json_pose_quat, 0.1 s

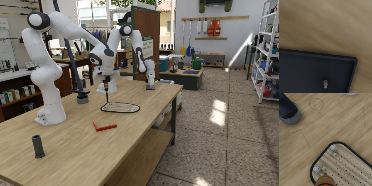R 302 -51 236, -42 39 -82, 68 74 0, 33. L 416 587 29, 0 0 -100, 53 -85 0, 11. Camera 1134 -1221 605, -40 86 -32, 91 42 -2
{"right": {"position": [0.302, -0.051, 0.236], "rotation": [0.279, -0.347, -0.889, -0.108], "gripper": 0.033}, "left": {"position": [0.416, 0.587, 0.029], "rotation": [0.000, -0.961, -0.278, 0.000], "gripper": 0.011}}

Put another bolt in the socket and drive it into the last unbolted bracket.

{"right": {"position": [0.302, -0.051, 0.237], "gripper": 0.023}, "left": {"position": [0.414, 0.586, 0.031]}}
